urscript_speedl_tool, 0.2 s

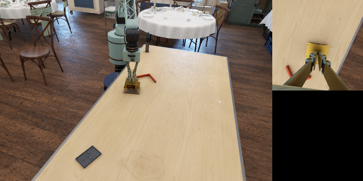R -14 756 1182, 0 100 0, -100 0 9, 7. Base. Camera 867, 1 59 80, 100 -2 0

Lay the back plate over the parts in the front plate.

speedl(in_tool([0.000, 0.000, 0.028, 0.00, 0.00, 0.00]), a=5)
rq_move(255)
set_base([0.000, 0.000, 0.00])
